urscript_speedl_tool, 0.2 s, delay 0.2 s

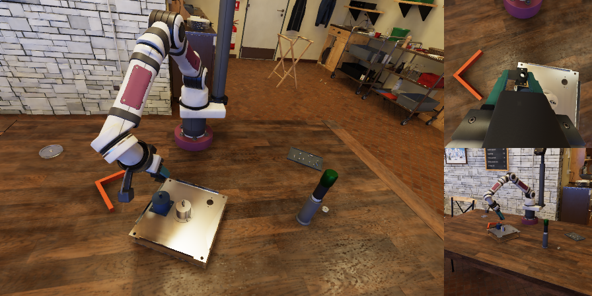R -135 437 410, 10 84 54, 98 1 -20, 41. Camera 1329, 7 62 78, 99 -11 0

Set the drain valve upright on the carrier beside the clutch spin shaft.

speedl(in_tool([-0.004, 0.203, 0.017, -0.08, 0.04, 0.06]), a=5)
rq_move(156)
